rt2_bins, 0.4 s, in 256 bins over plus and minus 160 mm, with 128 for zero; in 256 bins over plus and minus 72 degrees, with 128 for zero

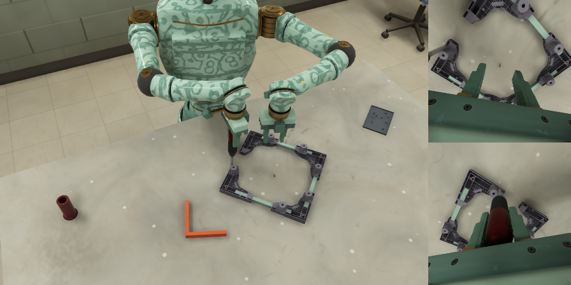R 538 57 181, 0 1 -100, -96 -29 0, 32. L 518 200 151, -1 0 -100, 0 100 0, 46. Base. Camera 1340 -66 1086, -66 5 -75, 7 100 0

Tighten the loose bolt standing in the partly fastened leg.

0 128 128 127 128 128 128 255 128 128 128 128 128 128 149 128 128 128
